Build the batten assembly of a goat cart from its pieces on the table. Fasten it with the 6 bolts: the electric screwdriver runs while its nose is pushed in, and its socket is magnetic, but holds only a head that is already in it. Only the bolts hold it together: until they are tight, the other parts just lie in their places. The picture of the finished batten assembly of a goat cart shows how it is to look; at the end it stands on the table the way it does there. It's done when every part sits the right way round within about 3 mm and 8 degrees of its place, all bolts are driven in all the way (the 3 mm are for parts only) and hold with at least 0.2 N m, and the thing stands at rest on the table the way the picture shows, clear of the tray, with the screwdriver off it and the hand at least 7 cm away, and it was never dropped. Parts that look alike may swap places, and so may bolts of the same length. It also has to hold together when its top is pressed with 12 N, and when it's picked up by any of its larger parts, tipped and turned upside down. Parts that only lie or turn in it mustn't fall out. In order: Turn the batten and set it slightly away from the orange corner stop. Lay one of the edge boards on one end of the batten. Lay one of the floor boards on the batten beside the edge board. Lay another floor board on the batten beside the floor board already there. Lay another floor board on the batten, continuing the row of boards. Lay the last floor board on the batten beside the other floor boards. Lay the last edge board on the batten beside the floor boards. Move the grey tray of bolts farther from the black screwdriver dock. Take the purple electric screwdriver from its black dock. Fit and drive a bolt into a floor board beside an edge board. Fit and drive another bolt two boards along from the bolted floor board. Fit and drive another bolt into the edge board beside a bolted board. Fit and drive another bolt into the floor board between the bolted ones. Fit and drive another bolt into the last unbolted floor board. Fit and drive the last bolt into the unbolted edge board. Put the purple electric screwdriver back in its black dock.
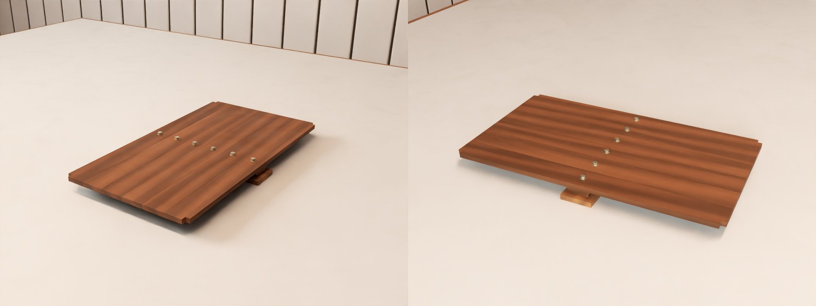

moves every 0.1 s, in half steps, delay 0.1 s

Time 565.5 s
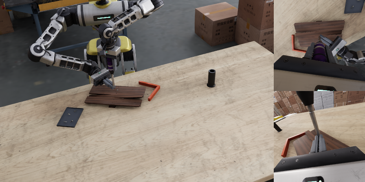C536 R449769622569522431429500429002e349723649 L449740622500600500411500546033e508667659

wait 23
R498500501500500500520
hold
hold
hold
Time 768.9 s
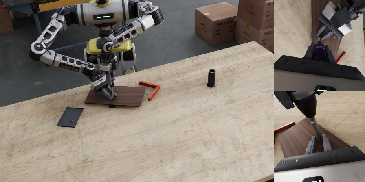C536 R448781615561550439429500429022e351720647 L448755615500600500534500594033e508683652

L498498501
L498498499
L499500498
L501500498
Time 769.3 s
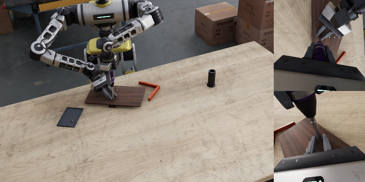C536 R448781615561550439429500429022e351720647 L448754615501600500534500594033e507683652

L503498497
L504498501
hold
L501498504
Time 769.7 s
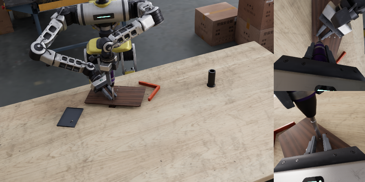C536 R448781615561550439429500429022e351720647 L448755615500600500534500594033e508684652

L499498502e496492501
hold
L498500499
L499500498
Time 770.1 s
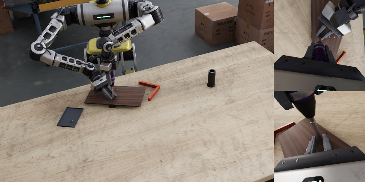C536 R448781615561550439429500429022e351720647 L448755615500600500534500594033e507683652

hold
L500500500
hold
hold
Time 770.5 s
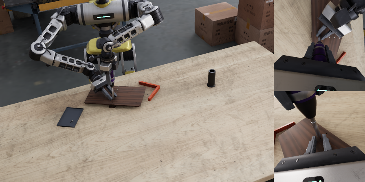C536 R448781615561550439429500429022e351720647 L448755615500600500534500594033e507683652

hold
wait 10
L499502498
L499504498
L500506500
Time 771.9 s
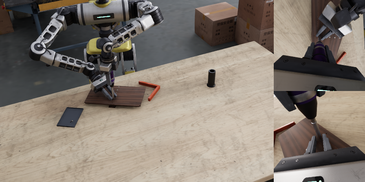C536 R448781615561550439429500429022e351720647 L448756615501600500534500594033e507683652

L502506499
L501506498
L501508498
L500510500
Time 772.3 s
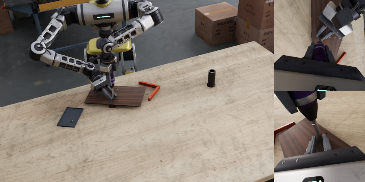C536 R448781615561550439429500429022e351720647 L448756615500600500534499594033e507684651

L502510499
L502510499
L502512499
hold
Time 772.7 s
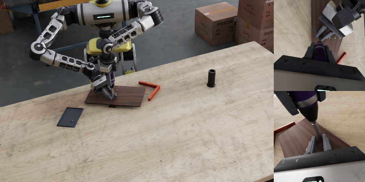C536 R448781615561550439429500429022e351720647 L448757615500600500534500594033e507684651

hold
hold
hold
hold
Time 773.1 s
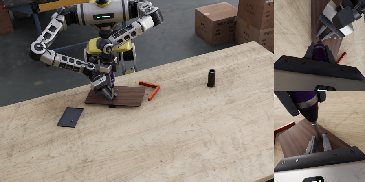C536 R448781615561550439429500429022e351720647 L448757615500600500534500594033e507684651

L500510500
hold
hold
L502510501
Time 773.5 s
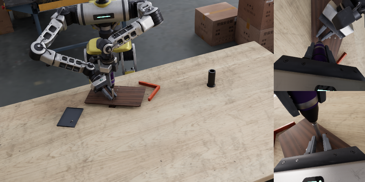C536 R448781615561550439429500429022e351720647 L448757615501600500534500594033e507684651

hold
hold
hold
hold
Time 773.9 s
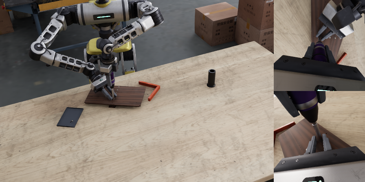C536 R448781615561550439429500429022e351720647 L448757615500600500534500594033e507684651

hold
L502510499
L502512499
hold
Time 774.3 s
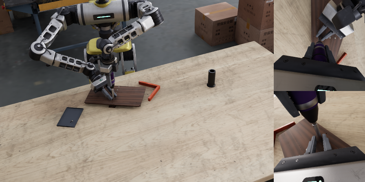C536 R448781615561550439429500429022e351720647 L448757615500600500534500594033e507685651

hold
hold
hold
L502510501
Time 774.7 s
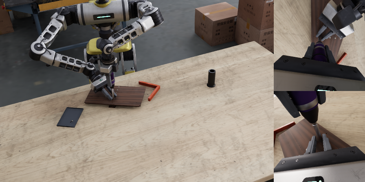C536 R448781615561550439429500429022e351720647 L448758615500600500534500594033e507685651

hold
hold
hold
hold
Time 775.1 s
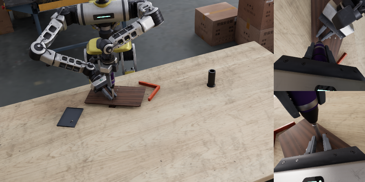C536 R448781615561550439429500429022e351720647 L448758615500600500534500594033e508685651

L502510501
hold
hold
L502510499
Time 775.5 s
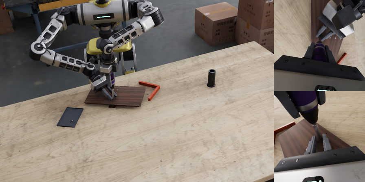C536 R448781615561550439429500429022e351720647 L448758615500600500534500594033e508685651

L502512499
hold
hold
L500510500
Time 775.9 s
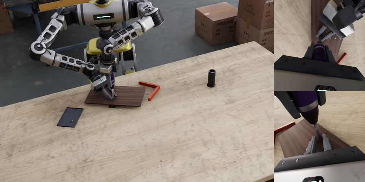C536 R448781615561550439429500429022e351720647 L448758615500600500534500594033e507685651

hold
hold
L502510499
hold
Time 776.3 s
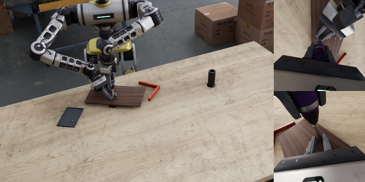C536 R448781615561550439429500429022e351720647 L448758615500600500533500594033e507685651

hold
hold
L502512499
hold
hold
